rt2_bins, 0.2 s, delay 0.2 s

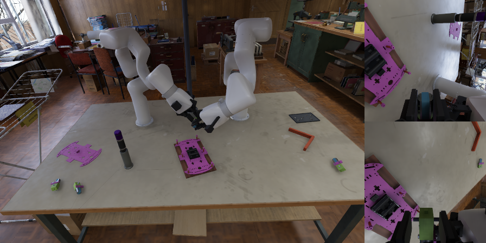R 366 11 223, 13 61 -78, 25 74 62, 36. L 423 32 208, -19 -79 -59, -11 -58 81, 19. Camera 1165 10 724, -83 -6 -55, -2 100 -8

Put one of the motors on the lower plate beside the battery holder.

0 128 128 128 128 128 128 255 128 128 128 128 128 128 255
